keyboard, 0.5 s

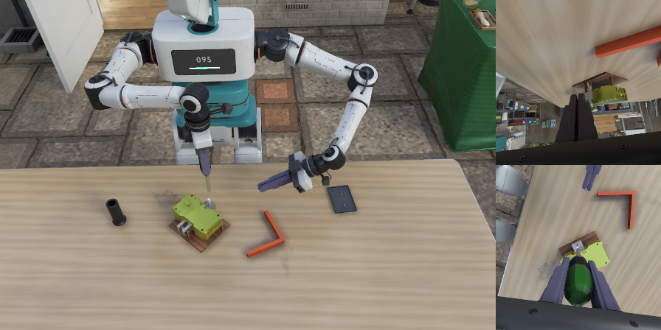R -152 910 815, 0 100 0, 24 0 -97, 32. L 22 1074 858, -86 51 -3, 7 5 -100, 2. Base. Camera 1173, -2 75 67, 100 3 0

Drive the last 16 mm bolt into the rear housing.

R> d13 r20 w25 x32 L> a105 r18 s9 k4 e1 j20
